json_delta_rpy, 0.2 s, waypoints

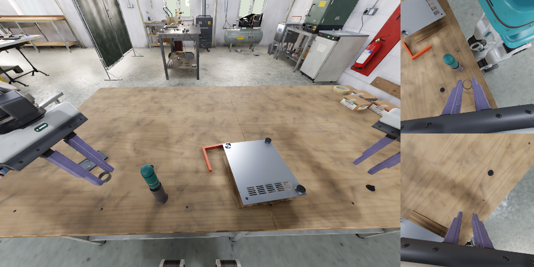R 372 -510 179, -1 0 -100, -87 -50 0, 26. L 312 242 234, -8 -32 -94, -97 25 -1, 24. Base. Head 0 45. Camera 151 0 538, 71 0 -71, 0 -100 0

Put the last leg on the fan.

{"right": {"position": {"x": 1.9, "y": -33.9, "z": -16.0}, "rotation": {"roll": -0.4, "pitch": -0.3, "yaw": 0.0}}, "left": {"position": {"x": 0.0, "y": -43.9, "z": 22.0}, "rotation": {"roll": -0.4, "pitch": 0.2, "yaw": 0.0}, "grip": 0.00}, "base": {"forward": -0.3, "left": 0.0, "turn_left": 0.0}}
